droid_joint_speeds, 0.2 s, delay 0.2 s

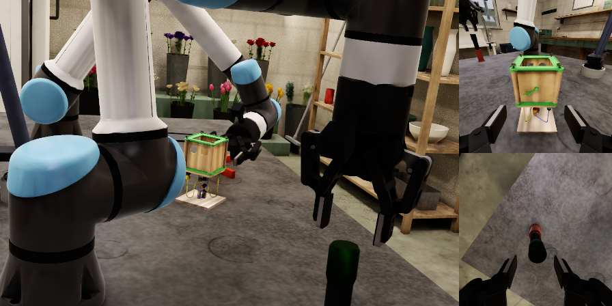R joints -60 -12 118 106 90 -100, 370 -684 231, 0 0 -100, -64 77 0, 59. L joints 10 34 100 70 36 21, 428 19 93, -66 -70 -26, -73 69 0, 85. Camera 67 -1169 439, 30 92 -26, 95 -28 10

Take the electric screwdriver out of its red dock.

[0.00, 0.00, 0.00, 0.00, 0.00, 0.00, 0.31, 0.05, -0.01, 0.05, 0.07, -0.04, 0.04, 0.00]
